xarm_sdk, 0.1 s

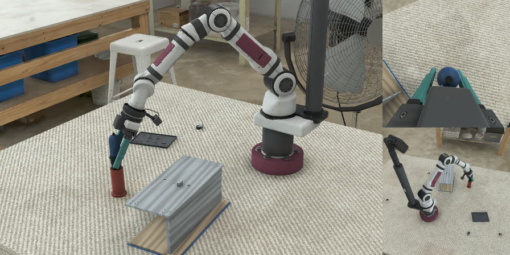R 445 -297 117, 36 -24 -90, -55 -83 0, 52. Camera 1475 824 887, -71 -57 -41, -61 79 -3
arm.set_servo_cartesian([444.5, -297.3, 117.1, -179.9, -25.5, -33.7])
arm.set_gripper_position(549)

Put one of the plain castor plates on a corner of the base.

arm.set_servo_cartesian([433.8, -290.9, 139.4, -179.7, -25.3, -34.1])
